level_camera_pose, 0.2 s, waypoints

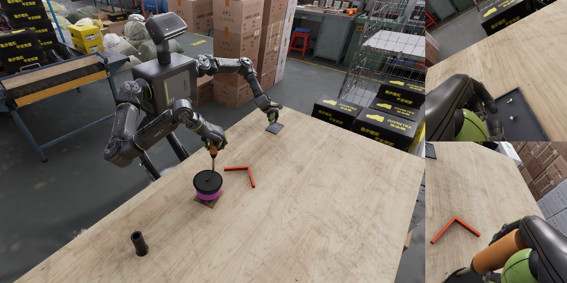R -1 615 707, 0 100 4, 99 -1 14, 27, tips 15 27 124, 24 71 125, 6 67 125, -10 43 56, -22 42 51. L 382 862 1213, 16 98 -14, -62 -1 -79, 2, tips 17 -34 106, 18 -59 108, 6 -43 74, -10 -40 66, -21 -39 59. Base. Camera 884, -1 64 77, 100 1 0
R500654427500600504599499514027t500500500i500500500m500500500r500500500l500500500 L596716553516598486438499421002t500500500i500500500m500500500r500500500l500500500 B500500500

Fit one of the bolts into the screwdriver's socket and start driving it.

R499654426501600505599498514012t502520494i499488497m500492498l501499501 Li499500500r500500499
